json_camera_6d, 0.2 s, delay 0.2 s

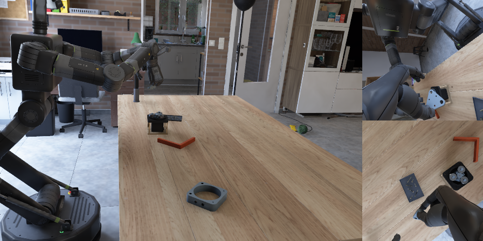R -138 -212 1662, -17 36 92, 42 87 -26, 0, tips 15 42 124, 16 53 125, 6 45 63, -11 43 56, -22 42 51. L -196 -253 1702, 34 90 -25, 79 -14 59, 75, tips 15 -2 125, 24 -92 126, 6 -91 125, -10 -40 66, -21 -39 60. Base. Camera 536, 5 -95 -31
{"right": {"position": [-0.138, -0.212, 1.662], "rotation": [0.893, -0.337, 0.299, 0.416, 0.871, -0.261], "gripper": 0.000, "thumb": [0.015, 0.042, 0.124], "index": [0.016, 0.053, 0.125], "middle": [0.006, 0.045, 0.063], "ring": [-0.011, 0.043, 0.056], "little": [-0.022, 0.042, 0.051]}, "left": {"position": [-0.196, -0.253, 1.702], "rotation": [-0.501, 0.406, 0.764, 0.794, -0.136, 0.593], "gripper": 0.075, "thumb": [0.015, -0.002, 0.125], "index": [0.024, -0.092, 0.126], "middle": [0.006, -0.091, 0.125], "ring": [-0.010, -0.040, 0.066], "little": [-0.021, -0.039, 0.060]}, "base": [0.000, 0.000, 0.000]}

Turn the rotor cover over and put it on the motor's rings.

{"right": {"position": [-0.142, -0.202, 1.670], "rotation": [0.917, -0.263, 0.301, 0.343, 0.905, -0.254], "gripper": 0.001, "thumb": [0.017, 0.051, 0.121], "index": [0.018, 0.045, 0.122], "middle": [0.006, 0.045, 0.062], "ring": [-0.011, 0.043, 0.056], "little": [-0.021, 0.041, 0.051]}, "left": {"position": [-0.187, -0.232, 1.695], "rotation": [-0.492, 0.405, 0.771, 0.799, -0.140, 0.584], "gripper": 0.075, "thumb": [0.015, -0.002, 0.124], "index": [0.024, -0.091, 0.126], "middle": [0.006, -0.092, 0.125], "ring": [-0.010, -0.040, 0.066], "little": [-0.021, -0.039, 0.060]}, "base": [0.000, 0.000, 0.000]}
